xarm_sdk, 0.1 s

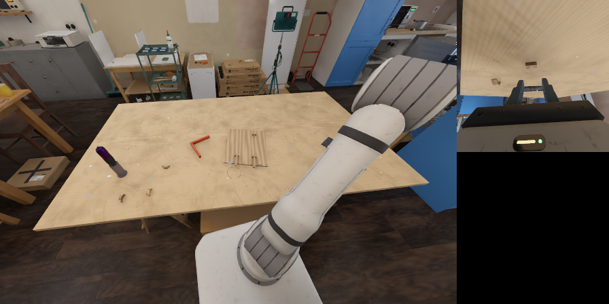R 320 -453 57, 43 -56 -71, 80 60 0, 37. Base. Head -14 48. Camera 0 130 675, 65 -17 -74, -25 -97 0
arm.set_servo_cartesian([319.5, -452.7, 56.8, 179.6, 44.9, 126.9])
arm.set_gripper_position(286)
base.move(0.0, 0.0, 0.0)
head.move(-14.4, 47.9)

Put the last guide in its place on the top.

arm.set_servo_cartesian([319.2, -453.5, 43.5, 179.7, 45.0, 126.9])
base.move(-0.1, 0.0, 0.0)
